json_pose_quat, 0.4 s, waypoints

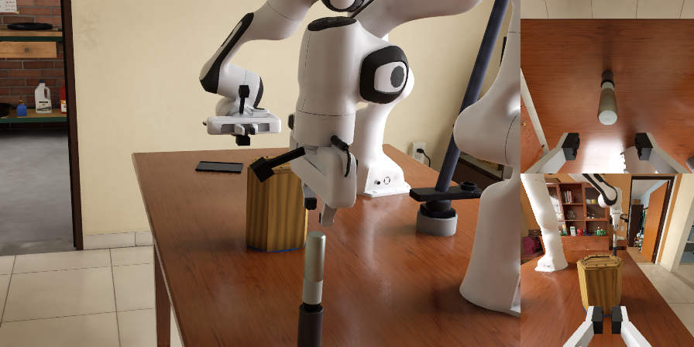R 450 -215 223, 0 100 0, 100 0 0, 9. L 521 528 278, 2 0 -100, 0 -100 0, 60. Camera 859 1436 626, -25 -92 -29, -97 25 3
{"right": {"position": [0.450, -0.215, 0.223], "rotation": [0.498, -0.500, -0.501, -0.501], "gripper": 0.009}, "left": {"position": [0.521, 0.528, 0.278], "rotation": [0.001, -1.000, -0.001, -0.008], "gripper": 0.060}}

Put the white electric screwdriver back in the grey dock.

{"left": {"position": [0.522, 0.527, 0.299], "rotation": [0.001, -1.000, -0.001, -0.006]}}
